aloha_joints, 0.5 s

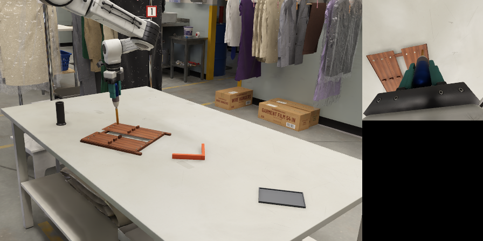R joints 8 66 -100 81 -118 72 -36, 725 322 171, 10 8 -99, 90 42 13, 34. Torso joints 605. Base. Camera -189 -1248 644, 61 72 -32, 77 -64 3
[0.141, 1.149, -1.752, 1.422, -2.067, 1.248, -0.622, 0.36, 0.605, 0.000, 0.000, 0.000]

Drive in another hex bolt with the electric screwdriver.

[0.373, 1.087, -1.907, 1.827, -2.520, 1.156, -0.312, 0.00, 0.606, 0.000, 0.000, 0.000]
